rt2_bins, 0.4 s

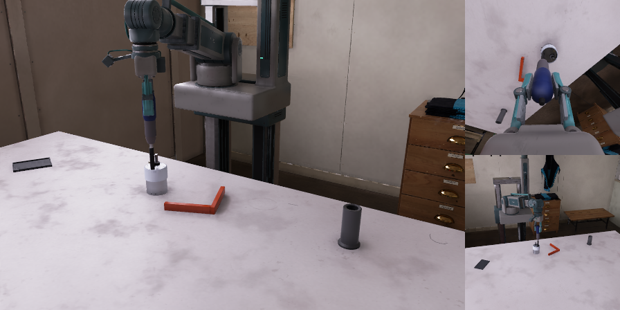R 582 170 245, 1 1 -100, -76 -65 -1, 34. Base. Camera 1387 972 515, -78 -53 -34, -56 83 0

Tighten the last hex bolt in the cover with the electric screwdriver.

0 126 124 148 130 128 135 255 128 128 128
